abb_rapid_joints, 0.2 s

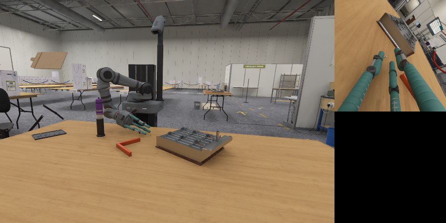R joints -45 87 64 129 44 82 -126, 438 214 797, 26 93 -27, 8 26 96, 34. Torso joints 639. Base. Camera 1298 496 1086, -96 -18 -19, -19 98 2
MoveAbsJ [-44.7,86.7,64.1,129.1,44.0,81.7,-126.0], vmax, fine, tool0;
g_MoveTo 33.9;
Set_torso [639.5];
Set_base [0.0,0.0,0.0];

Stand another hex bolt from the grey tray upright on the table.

MoveAbsJ [-44.2,86.9,62.7,129.8,43.8,80.2,-124.0], vmax, fine, tool0;
Set_base [0.0,-0.1,0.0];
